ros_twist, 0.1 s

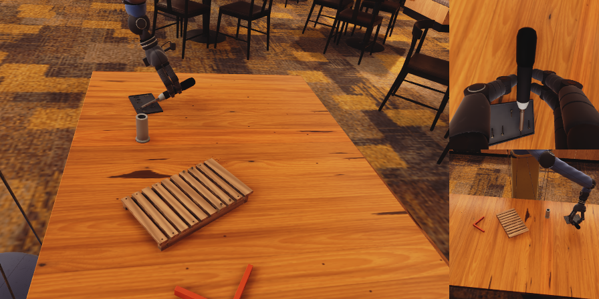R 788 189 68, 37 -31 -88, -16 -95 26, 23, tips 0 -23 176, 15 22 178, -15 22 177. Base. Camera 274 -962 708, 46 67 -58, 86 -50 10

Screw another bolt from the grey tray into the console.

twist: {linear: {x: -0.004, y: 0.001, z: -0.012}, angular: {x: 0.00, y: 0.00, z: 0.00}}
gripper: {position: 0.008}
thumb: {thumb_x: 0.000, thumb_y: 0.000, thumb_z: 0.000}
index: {index_x: 0.000, index_y: 0.000, index_z: 0.000}
middle: {middle_x: 0.000, middle_y: 0.000, middle_z: 0.000}
cmd_vel: {linear: {x: 0.000, y: 0.000}, angular: {z: 0.00}}
